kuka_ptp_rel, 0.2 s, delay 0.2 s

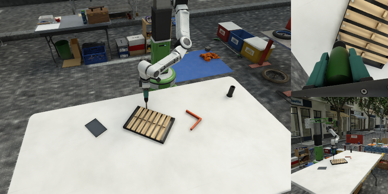R joints 9 55 70 58 -51 -86 39, 758 -384 183, -1 0 -100, 98 -18 -1, 37. Torso joints 612. Base. Camera 1681 -601 1032, -71 16 -68, 25 97 -3

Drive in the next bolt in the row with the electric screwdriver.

PTP_REL {A1 -4.96, A2 -1.32, A3 1.04, A4 4.55, A5 -1.78, A6 1.76, A7 1.03}
GRIP(0.0)
